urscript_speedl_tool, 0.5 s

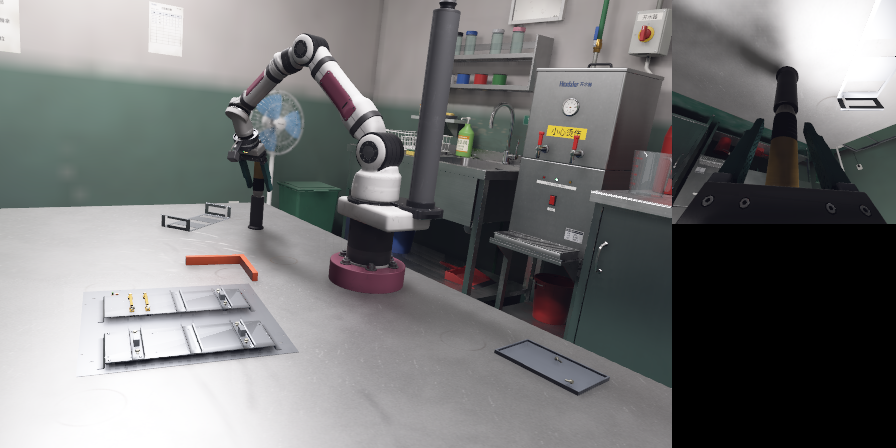R -202 247 1506, 22 87 45, -90 0 44, 58. Camera 376, 2 22 98, 100 -10 0

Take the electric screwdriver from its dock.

speedl(in_tool([-0.001, 0.001, 0.023, 0.00, 0.00, 0.00]), a=5)
rq_move(71)
